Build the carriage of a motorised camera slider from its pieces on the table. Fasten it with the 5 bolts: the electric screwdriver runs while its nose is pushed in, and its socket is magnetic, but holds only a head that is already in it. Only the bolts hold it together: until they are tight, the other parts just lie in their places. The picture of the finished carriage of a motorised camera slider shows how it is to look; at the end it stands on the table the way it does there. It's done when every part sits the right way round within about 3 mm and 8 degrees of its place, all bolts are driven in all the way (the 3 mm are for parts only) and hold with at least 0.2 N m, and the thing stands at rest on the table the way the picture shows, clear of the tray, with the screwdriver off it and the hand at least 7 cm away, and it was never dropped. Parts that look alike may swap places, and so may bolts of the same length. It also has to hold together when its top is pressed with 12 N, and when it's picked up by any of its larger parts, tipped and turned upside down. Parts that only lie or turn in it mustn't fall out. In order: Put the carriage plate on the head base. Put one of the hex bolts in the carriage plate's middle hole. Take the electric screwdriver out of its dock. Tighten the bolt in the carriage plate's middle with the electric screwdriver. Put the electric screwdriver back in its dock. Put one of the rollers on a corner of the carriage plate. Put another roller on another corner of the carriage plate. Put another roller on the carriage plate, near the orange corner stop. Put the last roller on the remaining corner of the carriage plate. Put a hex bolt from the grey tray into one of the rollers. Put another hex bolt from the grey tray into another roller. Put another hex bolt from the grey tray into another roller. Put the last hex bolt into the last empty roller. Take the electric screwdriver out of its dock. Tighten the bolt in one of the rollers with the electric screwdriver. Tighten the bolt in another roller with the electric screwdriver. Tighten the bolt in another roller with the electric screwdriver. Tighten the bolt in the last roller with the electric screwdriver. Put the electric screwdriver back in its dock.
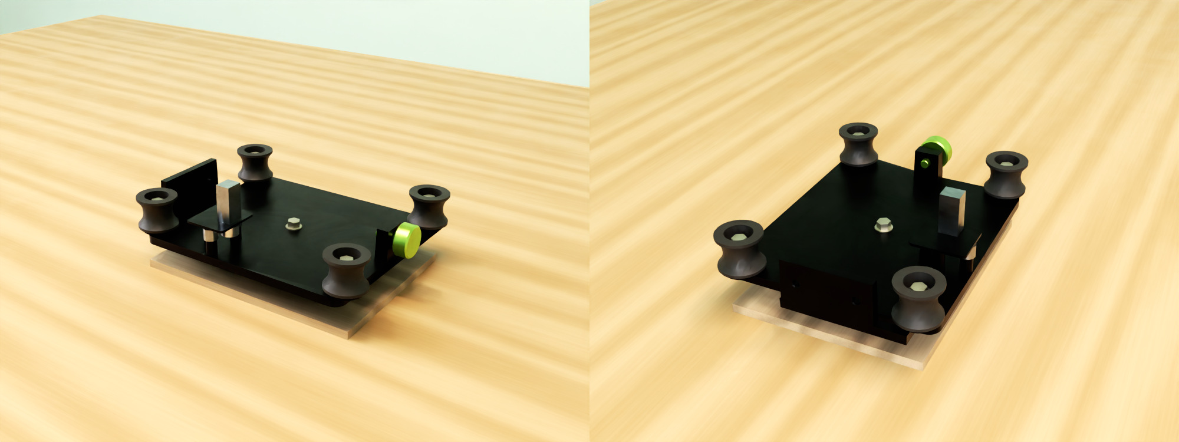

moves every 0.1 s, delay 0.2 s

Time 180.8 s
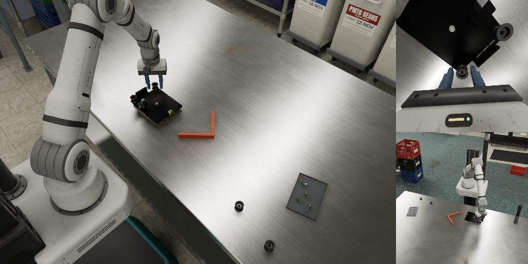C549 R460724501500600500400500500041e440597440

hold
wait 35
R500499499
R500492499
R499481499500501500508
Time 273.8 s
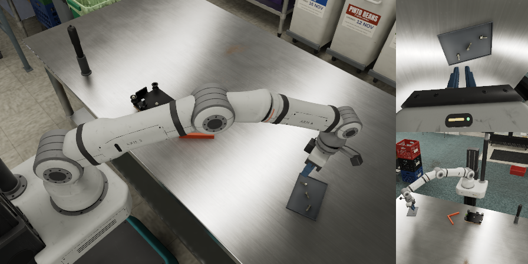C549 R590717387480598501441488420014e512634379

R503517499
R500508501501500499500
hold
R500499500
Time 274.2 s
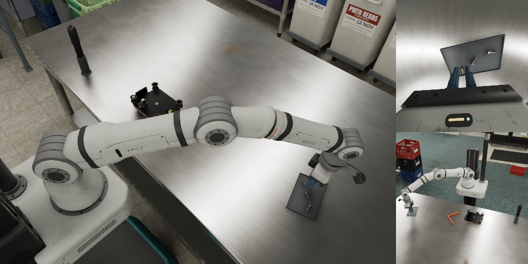C549 R594726384485598510439500420014e514639374

hold
hold
hold
hold
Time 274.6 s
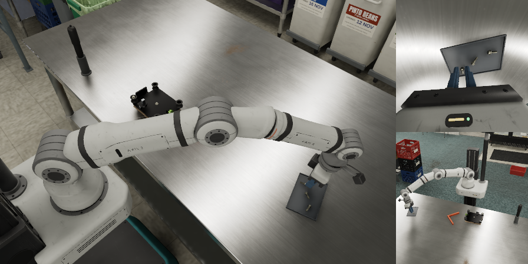C549 R594726384486598511440500420014e514639374

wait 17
R500501499
R501504499500499500500
R502505499
R501505499500499500500
R501504499
R500505500
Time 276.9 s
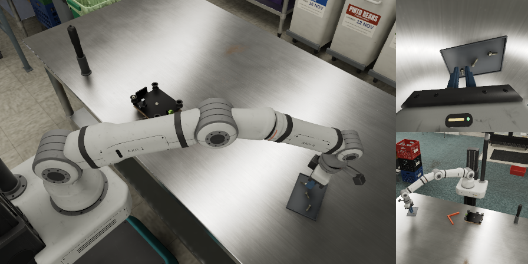C549 R594727384486598511440500420014e514641374

R500505500
R500504500
R500503500
R500503500
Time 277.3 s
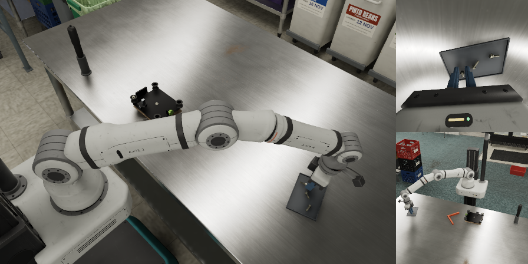C549 R594729384485598511441500419014e514642374

R500502500
R500501500
R500501500
hold
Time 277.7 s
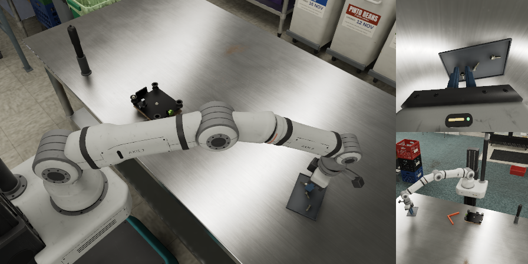C549 R594731384486598511441500419014e514643374

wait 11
R500500500500500500486
hold
hold
hold
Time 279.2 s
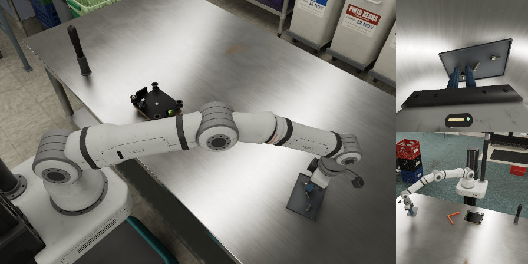C549 R594731384486598511441500419014e515643374

hold
hold
hold
hold
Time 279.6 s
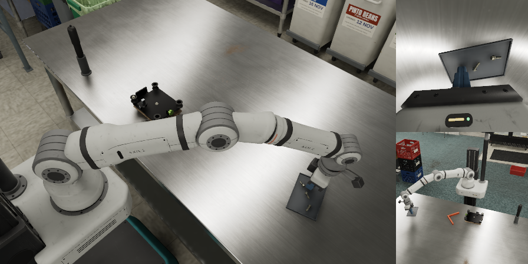C549 R594731384486598511441500419000e515643374

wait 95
R500497500500501500514
R500489500500504500500
R498483499500511500500
R494483497500522499500
R491487496500530499500
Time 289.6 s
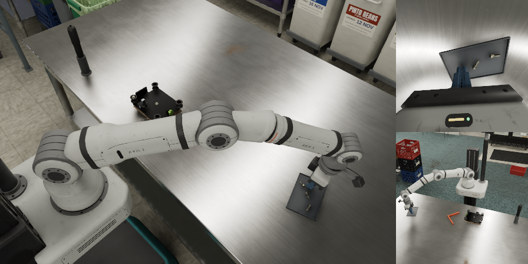C549 R594727384486598512435500424009e514640373

R491492496500532500500
R493498497500527500500
R496505498500517500500
R499507499500508500500
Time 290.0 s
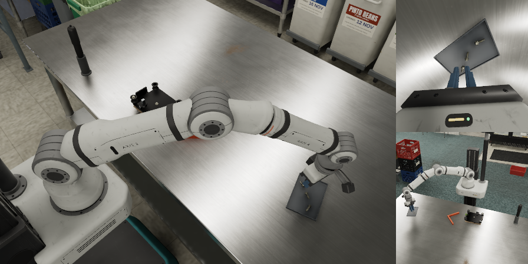C549 R591724382493598516410501457014e510628371

R501505500
hold
R499500500500500500500
hold
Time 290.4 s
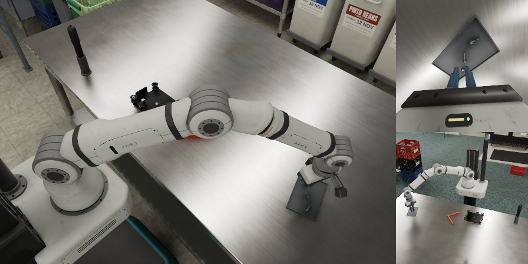C549 R591726382494598517407501464014e510628371

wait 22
R500501500500502500500
R500503500500503500500
R500504499500504500500
R500504499500504500500
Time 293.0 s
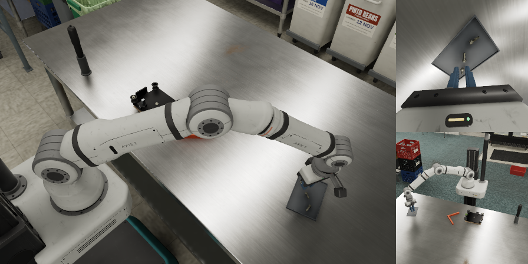C549 R590726382494598517406500466014e510628371

R499505499
R499505500500501500500
R500505500
R500505500
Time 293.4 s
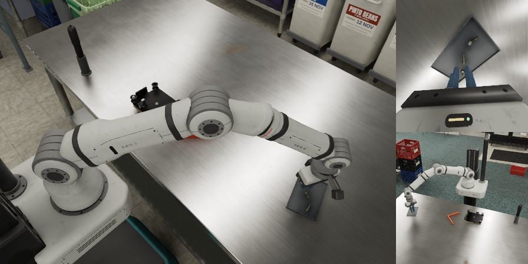C549 R590728382495598517405500470014e510628371

R500504500
R500503500
hold
R500501500
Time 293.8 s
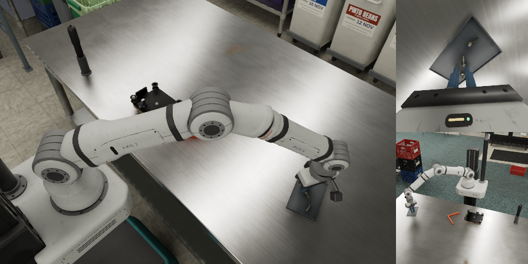C549 R590730382495598517405500470014e511629371

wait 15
R500500500500500500486
hold
hold
hold
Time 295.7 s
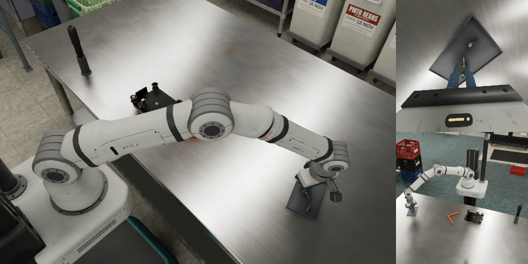C549 R590731382495598517405500470014e511630371

hold
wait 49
R500493500499500501500
R500482501499499502500
R493473507497497504500
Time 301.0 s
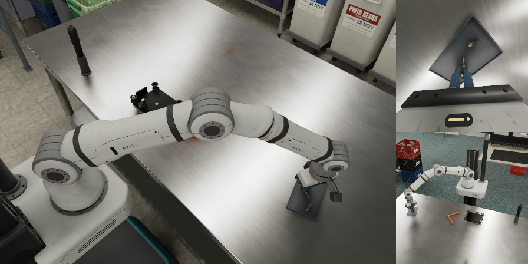C549 R590731382495598517405500470008e511630371

R482470515493495506500
R471475525490493508500
R463484532490493508500
R460491535490494507500
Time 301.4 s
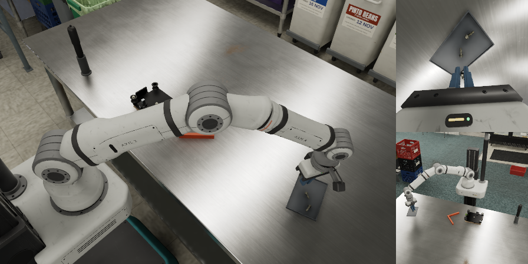C549 R587721385489599512406494466008e509625374

R460493535490494506500
R460493535489494505500
R460495535489494504500
R460494536489494503500
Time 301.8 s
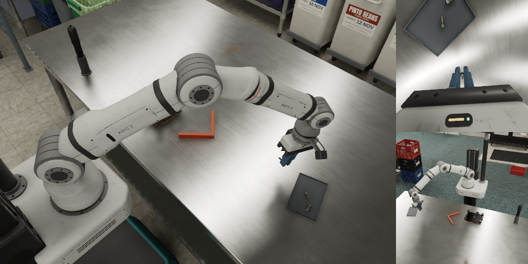C549 R572716399479598496411479460008e503616386

R460493535489494502500
R460493535488494501500
R461494535488494500500
R461495536488494499500
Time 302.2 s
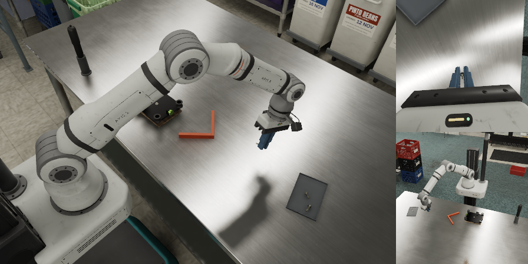C549 R555714414476595478416469456008e495609399

R461495535489494498500
R461495534489494497500
R461495534488494496500
R461495535489494495500
